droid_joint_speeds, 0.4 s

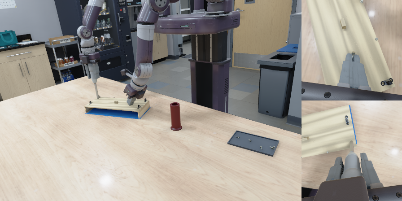R joints 12 42 48 57 1 32 -37, 494 -278 170, 1 1 -100, 41 -91 0, 35. L joints -16 81 12 76 91 35 17, 442 -50 59, 0 -59 -81, -100 1 -1, 2. Torso joints 857. Base. Camera 1031 804 487, -59 -70 -39, -73 67 -10

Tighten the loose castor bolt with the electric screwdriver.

[0.00, 0.02, -0.01, -0.01, 0.00, 0.00, 0.00, 1.00, 0.00, 0.00, 0.00, 0.00, 0.00, 0.00, 0.00, 1.00, 0.000, 0.000, 0.000, 0.000]
